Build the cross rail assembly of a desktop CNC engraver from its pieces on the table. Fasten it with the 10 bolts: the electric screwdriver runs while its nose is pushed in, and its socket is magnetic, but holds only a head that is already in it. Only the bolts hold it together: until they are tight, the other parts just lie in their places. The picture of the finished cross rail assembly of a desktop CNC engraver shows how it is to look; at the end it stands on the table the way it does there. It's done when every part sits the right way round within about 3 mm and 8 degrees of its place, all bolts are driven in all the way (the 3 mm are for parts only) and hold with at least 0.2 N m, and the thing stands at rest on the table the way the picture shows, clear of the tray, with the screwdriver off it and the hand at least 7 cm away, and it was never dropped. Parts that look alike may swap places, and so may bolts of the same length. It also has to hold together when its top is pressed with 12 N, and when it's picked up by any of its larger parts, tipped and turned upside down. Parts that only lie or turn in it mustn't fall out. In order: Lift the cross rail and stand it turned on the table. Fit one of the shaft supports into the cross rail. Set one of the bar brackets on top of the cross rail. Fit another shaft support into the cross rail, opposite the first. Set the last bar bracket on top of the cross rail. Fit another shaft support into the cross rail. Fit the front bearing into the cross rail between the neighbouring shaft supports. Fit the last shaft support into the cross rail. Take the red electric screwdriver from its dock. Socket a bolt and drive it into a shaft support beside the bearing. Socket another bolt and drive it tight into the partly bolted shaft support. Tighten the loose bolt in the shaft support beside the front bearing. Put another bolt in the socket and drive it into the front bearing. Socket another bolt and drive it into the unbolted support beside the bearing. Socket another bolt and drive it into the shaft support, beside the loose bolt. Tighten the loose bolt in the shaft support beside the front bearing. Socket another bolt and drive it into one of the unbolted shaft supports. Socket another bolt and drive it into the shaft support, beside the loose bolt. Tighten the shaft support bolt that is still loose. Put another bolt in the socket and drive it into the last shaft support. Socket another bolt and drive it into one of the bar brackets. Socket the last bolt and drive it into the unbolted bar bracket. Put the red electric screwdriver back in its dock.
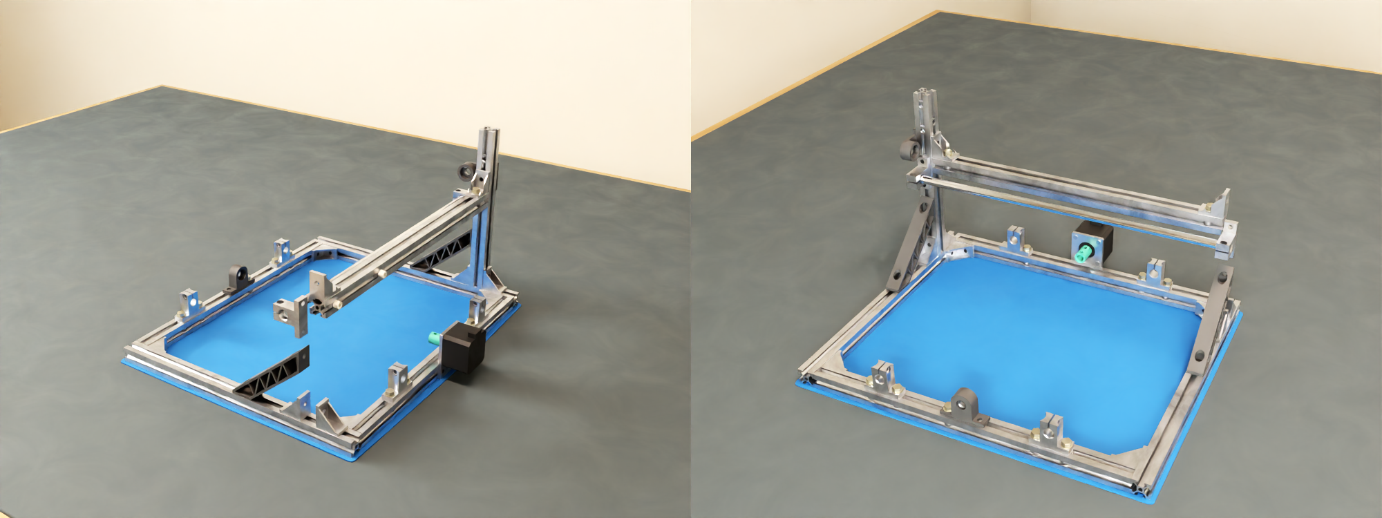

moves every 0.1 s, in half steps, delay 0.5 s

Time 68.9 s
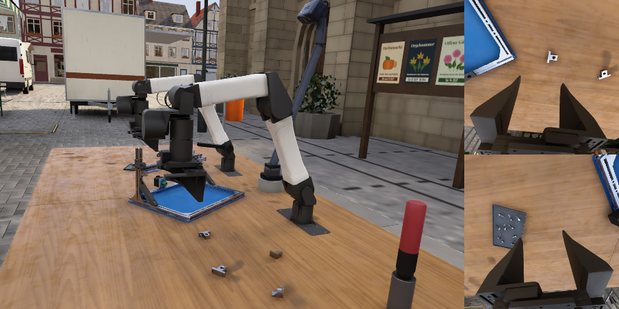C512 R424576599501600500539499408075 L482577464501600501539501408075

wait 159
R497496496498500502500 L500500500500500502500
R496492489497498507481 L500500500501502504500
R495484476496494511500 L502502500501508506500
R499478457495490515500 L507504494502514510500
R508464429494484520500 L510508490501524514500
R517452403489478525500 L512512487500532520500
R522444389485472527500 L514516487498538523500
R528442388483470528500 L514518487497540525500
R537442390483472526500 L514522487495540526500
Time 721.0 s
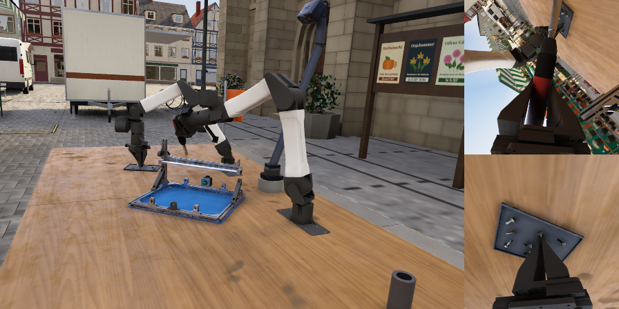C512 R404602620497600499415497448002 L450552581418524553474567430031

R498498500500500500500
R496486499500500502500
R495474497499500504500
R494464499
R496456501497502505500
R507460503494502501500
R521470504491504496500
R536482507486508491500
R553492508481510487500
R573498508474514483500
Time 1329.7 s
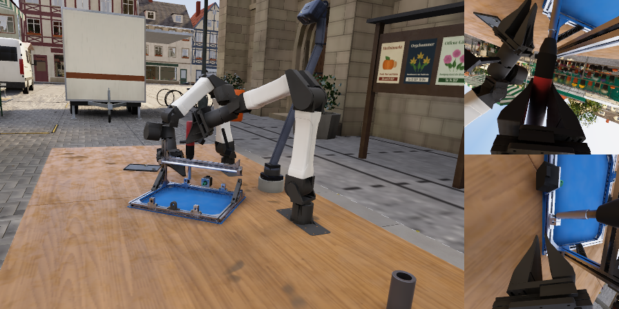C512 R460592568519582446489447416013 L463558556411542515486506401031

L482458510511498514500
hold
hold
hold
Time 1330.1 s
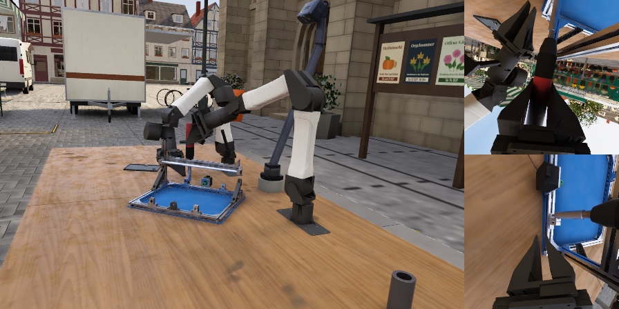C512 R460592568519582446489447416013 L462560557411543515486505401031

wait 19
L484454509513498516500
L483454507
L483456507
L483458507
L485458507
L485460507
L489468506511498512500
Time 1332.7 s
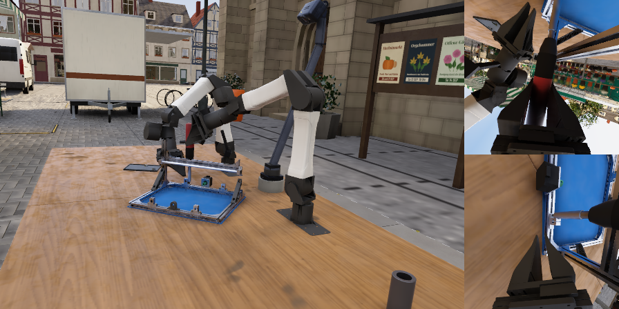C512 R460592568519582446489447416013 L462560557411543515486505401031

L493478504506498509500
L496490499503498504500
L497498496500498502500
L500498498
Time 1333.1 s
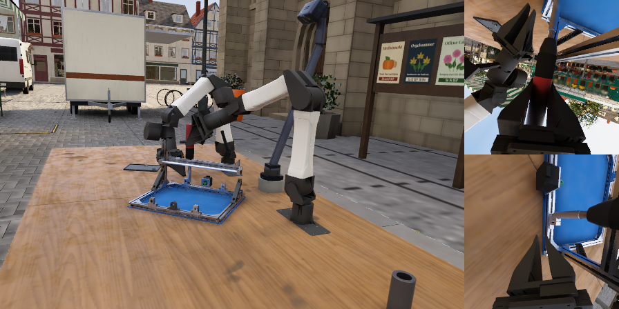C512 R460592568519582445489447416013 L463560557411543515486505401031

hold
hold
hold
hold
hold
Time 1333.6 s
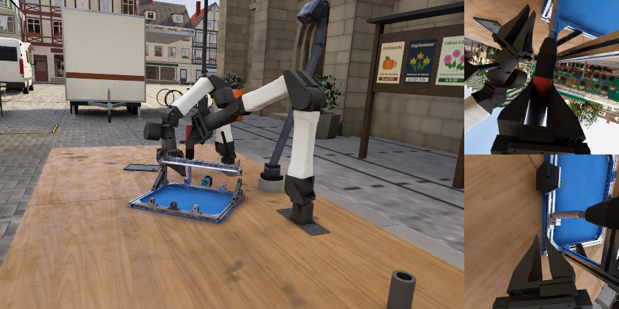C512 R460592568519582445489447416013 L463561557411544515486505401031

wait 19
L493492497
L487486497503498505500
L485482497
L483478497504498507500
L481476498504496509500
L481474498
hold
hold
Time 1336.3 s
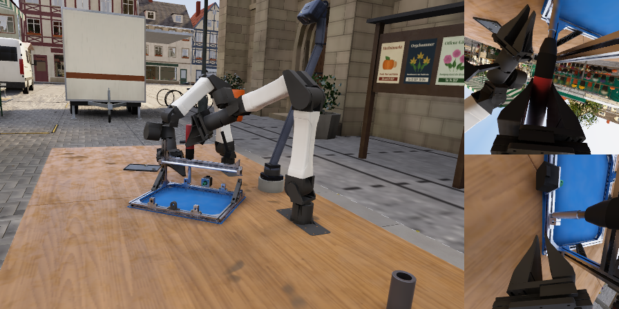C512 R460592568519582445489447416013 L462561556411544515486505401031

L489482498502498508500
L500490500501500504500
L502492500500500502500
hold
L499494496
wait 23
L503504493498500498500
L508522488494500493500
L521550483487502484500
L534582475478504474500
L548612464470504463500
L562640453462506455500
L567648448459504451500
L567646450
L567644448
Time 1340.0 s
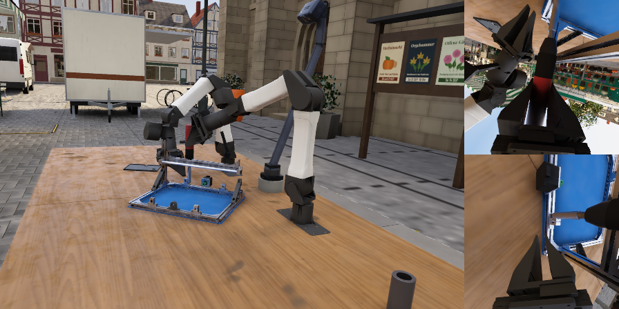C512 R460592568519582445489447416013 L462561556412544515486505401031

L567644448
L569644449459506451500
hold
hold
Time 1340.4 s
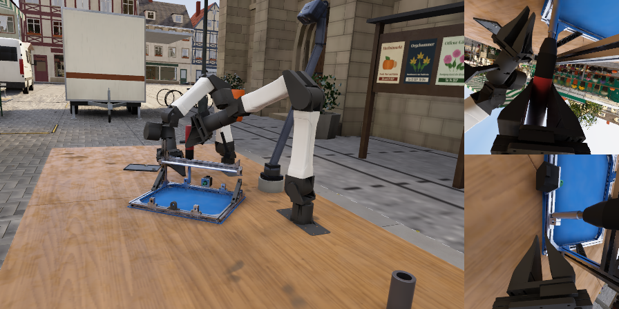C512 R460592568519582445489447416013 L463562557412545515486505401031

L567642450
hold
hold
hold
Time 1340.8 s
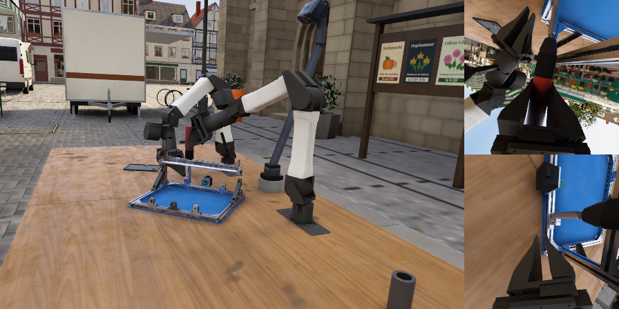C512 R460592568519582445489447416013 L463563556412544515486505401031

hold
L555620458467504460500
L535588470476504472500
L524564479484502481500
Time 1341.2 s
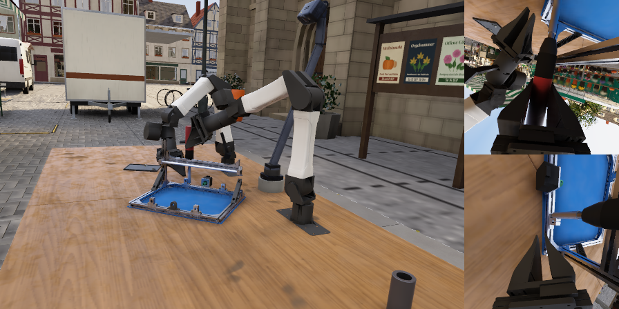C512 R460592568519582445489447416013 L463563556412544515486505401031

L517542484489502486500
L508522490494502493500
L501502496498500500500
L498498498500500502500
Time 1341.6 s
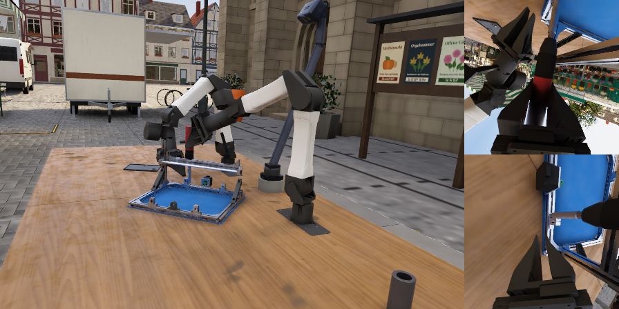C512 R460592568519582445489447416013 L463562556411544515486506401031

hold
L498500498
hold
hold
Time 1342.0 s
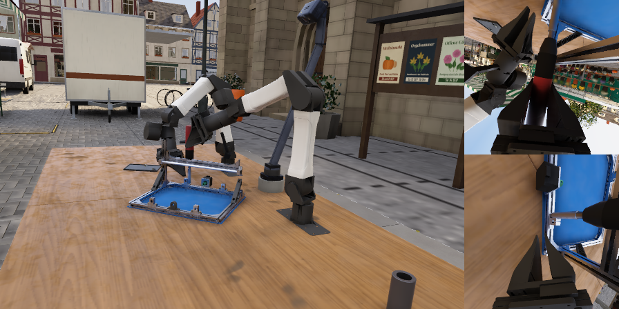C512 R460592568519582445489447416013 L462562556411543515486506401031

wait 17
L498502498500500500500
L503516495495500497500
L510534490492502489500
L522570479484502481500
L539606470473504469500
L552634457465504458500
L563652446459504449500
L566656444457504448500
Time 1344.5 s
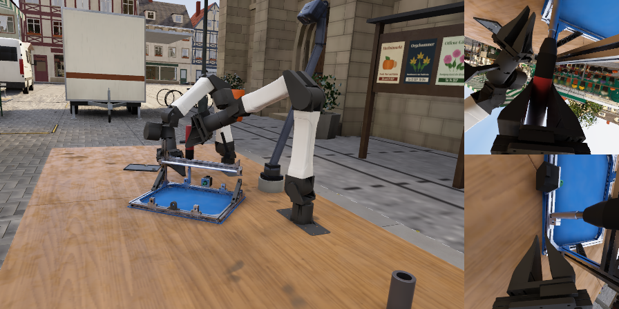C512 R460592568519582445489447416013 L462562556411544515486506401031

L569652445
hold
L569650445
hold
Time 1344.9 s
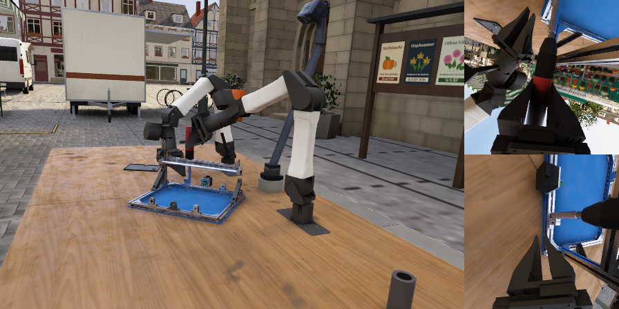C512 R460592568519582445489447416013 L463563556412544516485505401031

hold
L571648447
hold
L569650447
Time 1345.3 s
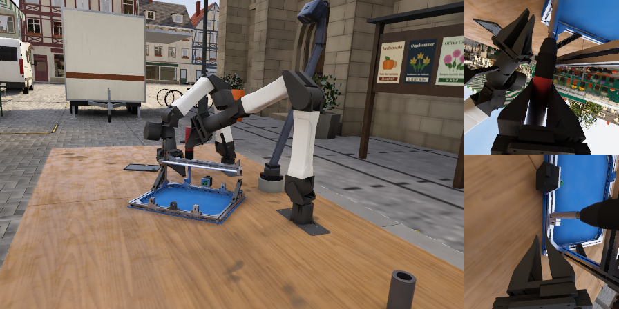C512 R460592568519582445489447416013 L463564556412545515485505401031

hold
hold
hold
L570652445
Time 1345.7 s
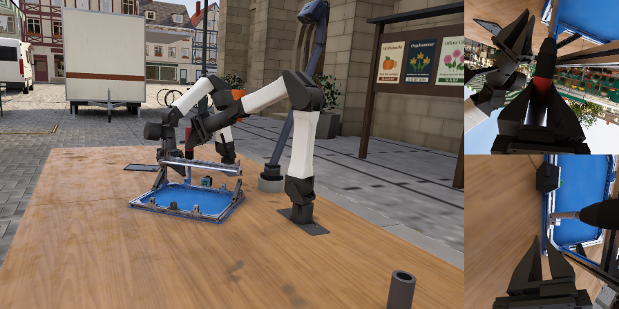C512 R460592568519582445489447416013 L463564556412545515485505401031

L574656444457506448500
hold
hold
hold
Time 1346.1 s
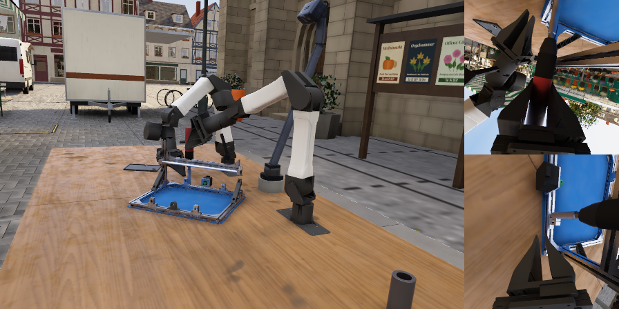C512 R460592568519582445489447416013 L463564557412545515485505401031

L572652445
L562636453462504455500
L551618461468504462500
L540598465473502469500
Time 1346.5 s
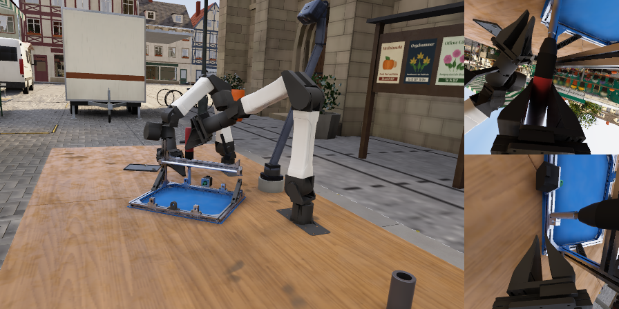C512 R460592568519582445489447416013 L463564556412545515485505401031

L531578473479502476500
L523558481484502483500
L514536487489502488500
L505516493495500495500
L496498499500500500500
L494494499500500502500
hold
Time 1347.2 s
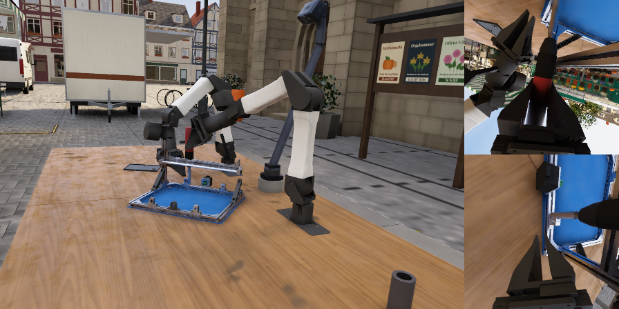C512 R460592568519582445489447416013 L463563556411544515486506401031

hold
hold
hold
hold
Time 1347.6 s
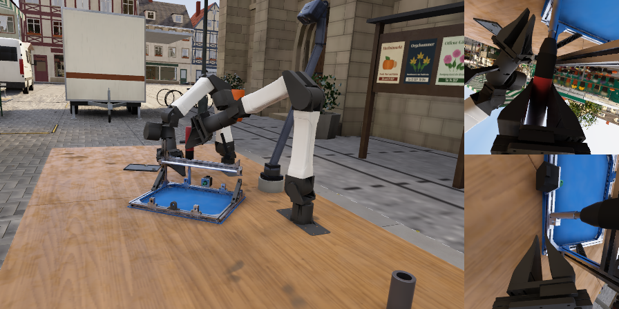C512 R460592568519582445489447416013 L462562556411543516486506401031

hold
L492490502501500504500
L489474504506498509500
L485458507509498513500
L483440507513498516500
L481428506514498518500
L483424507514498520500
L483418507
L483412507
L485404505
L486394503
L489392504
L489398504
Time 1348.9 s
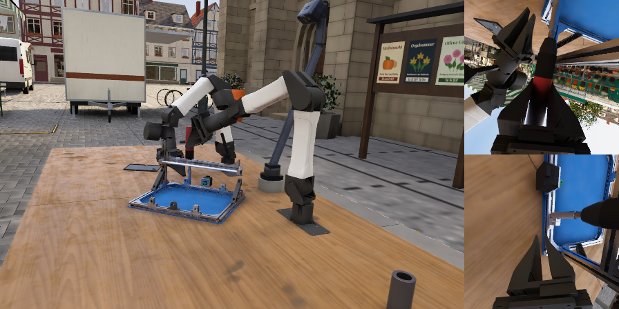C512 R460592568519582445489447416013 L462562556411543516486507401031

L488406502
L486414503
L487420507
hold
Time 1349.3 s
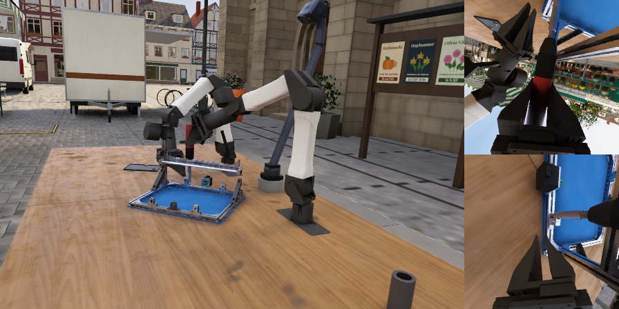C512 R460592568519582445489447416013 L463558556411543516486507401031

hold
hold
hold
hold
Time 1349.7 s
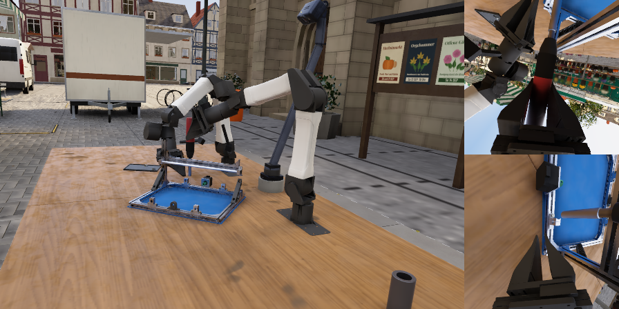C512 R460592568519582445489447416013 L463554556411543516486507401031

L487428505
hold
hold
hold
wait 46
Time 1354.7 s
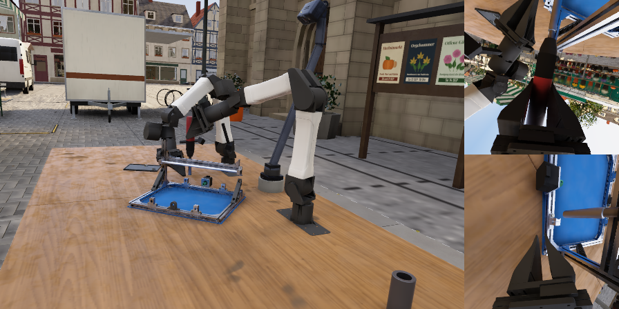C512 R460592568519582445489447416013 L463553556411543516486507401031

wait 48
R498500500 L487432507
R493500504500500502500 L485438507514498518500
R487500507501498506497 L485444507
R480506514504494509507
R470510522507490515500 L486442509
R458512533511484522500 L484440511516498517500
R448512543514480528500 L479436517520498518500
R441512551518476529500 L473430526528500519500
R438510557520474529500 L463422540537502521500
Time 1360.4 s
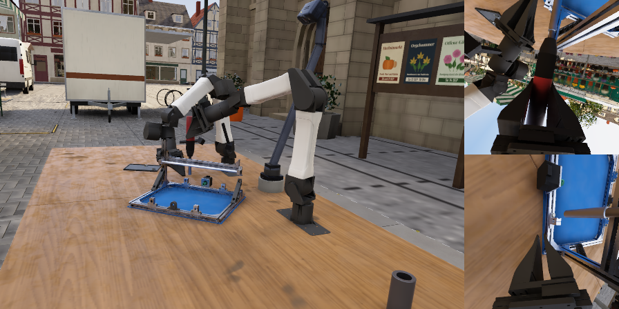C512 R458593569517582446491447416010 L463553556411543516486507401031

R437510562520472527500 L452420555547504521500
R440508565522470526500 L446420566555506521500
R443506569523468524500 L445424570559508521500
R447504570523468522500 L445424572561510518500
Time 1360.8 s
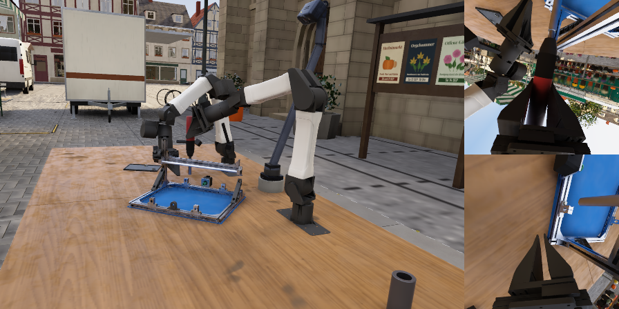C512 R451594576510588453508453412010 L463553557411542517486509401031

R447504572522468518500 L447420572563512518500
R447504572524466516500 L451418571563514518500
R447502572523464514500 L455416568561514518500
R449500570523462512500 L458416564558514517500
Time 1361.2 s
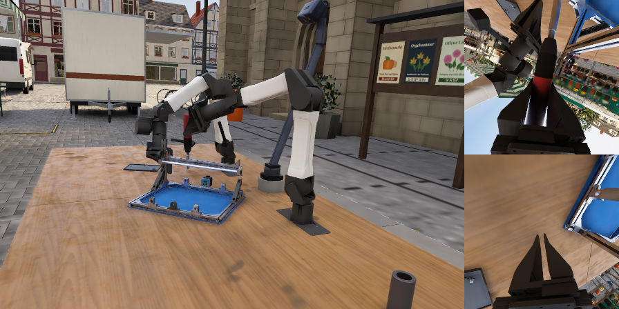C512 R441596586502594466531466411010 L458551565412537528482529406031

R452498573524462507500 L462416553552512516500
R454500575524462505500 L467418537544510518500
R458500574523462503500 L474418524535506520500
R461500571521464502500 L479416517529504521500
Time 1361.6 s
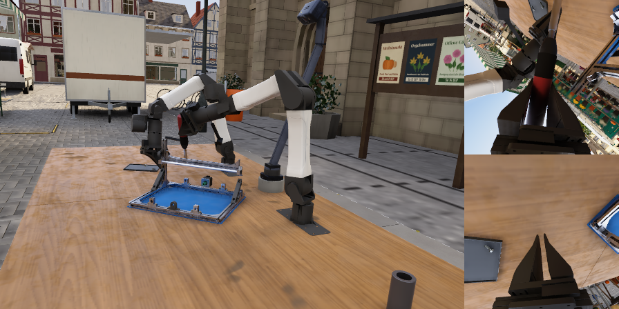C512 R433596597498597476548480415010 L453551574414531541478550416031

R465498560518468500500
R473498546514476499500
R482500530
R489500518504492499500
